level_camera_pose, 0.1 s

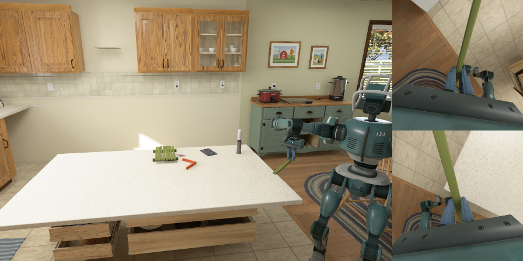R 552 559 1313, 0 100 0, -76 0 65, 17. L 1027 557 911, 0 100 0, -76 0 65, 10. Base. Camera 1568, 0 29 96, 100 0 0
R638640578500600500424500565017 L757639478500600500424500565010 B500500500

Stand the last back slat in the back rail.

R638640578500600500424500565000 L757639478500600500424500565000 B485478530
